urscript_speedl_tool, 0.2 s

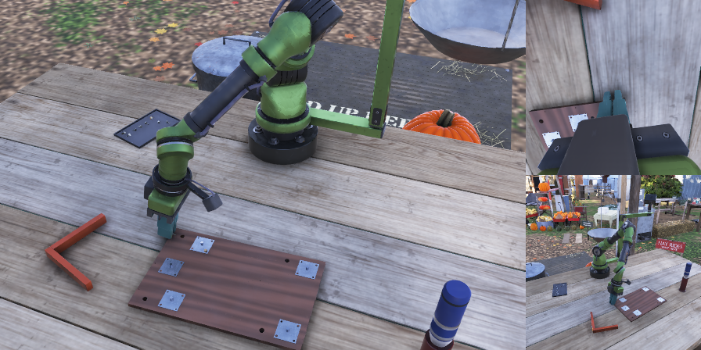R -198 718 707, -20 98 6, 27 0 96, 7. Camera 1502, -1 64 77, 100 1 0

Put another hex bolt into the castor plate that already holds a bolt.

speedl(in_tool([0.002, 0.000, 0.002, 0.00, 0.00, -0.03]), a=5)
rq_move(210)
